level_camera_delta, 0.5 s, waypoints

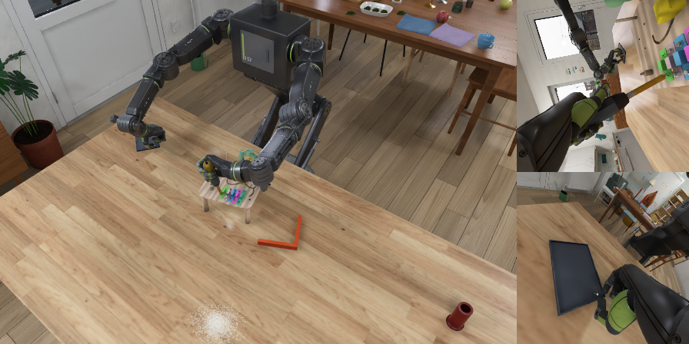R -453 1115 1258, 0 100 0, 50 0 87, 1, tips 18 35 107, 18 59 108, 6 44 74, -10 40 66, -22 39 59. L -206 903 847, -84 47 -27, 38 14 -92, 0, tips 65 -96 79, 21 -30 72, 5 -28 61, -11 -27 55, -27 -34 64. Base. Camera 1890, -1 71 70, 100 2 0

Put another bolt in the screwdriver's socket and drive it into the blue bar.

R500500500500500500499t500500500i500499501m500499499l500500500 L506495513487499504500t498500501i500500496m500498499r500499497l500500499 B500500500
